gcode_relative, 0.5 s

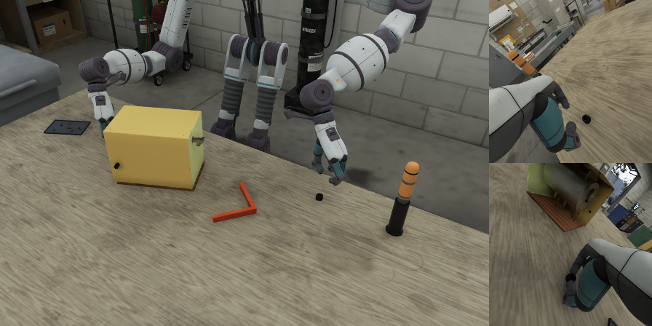R 658 -222 0, 0 1 -100, 73 68 0, 6, tips 24 39 134, 26 77 136, 8 55 93. L 595 601 68, 0 0 -100, -53 -85 0, 20, tips 24 -30 133, 25 -87 135, 8 -54 93. Base. Camera 1609 871 856, -71 -39 -58, -48 88 0

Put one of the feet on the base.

T1 G91 G1 X-0.1 Y-0.1 Z-0.4 A0.0 B0.0 C0.0 S5.1
T1 M100 (thumb) 0.3 -5.4 -1.7
T1 M100 (index) 0.1 -2.6 -2.8
T1 M100 (middle) 0.0 -1.1 -4.0
T2 G91 G1 X0.0 Y0.0 Z0.0 A0.0 B0.0 C0.0 S20.3
